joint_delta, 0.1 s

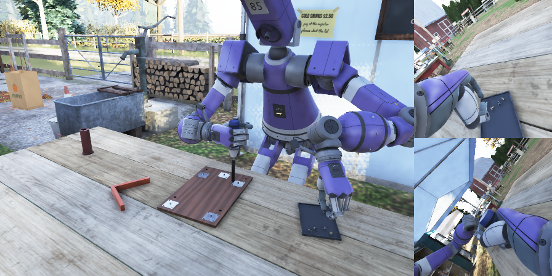R joints 55 27 -32 106 116 -56 23, 398 56 202, -65 76 4, 76 65 1, 0, tips 35 64 102, 20 38 68, 5 37 67, -9 34 62. L joints 66 62 -45 120 30 -92 85, 494 324 51, 0 0 -100, -76 -65 0, 4, tips 17 -33 106, 18 -61 108, 6 -44 74, -10 -40 66. Torso joints 354. Base. Camera 1186 430 498, -77 -54 -35, -58 82 0

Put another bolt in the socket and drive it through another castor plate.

R502501499501498500501500t500502499i500507490m499507491r499510493 L500500500500500500500501t500500500i500500500r500500500 B500500500
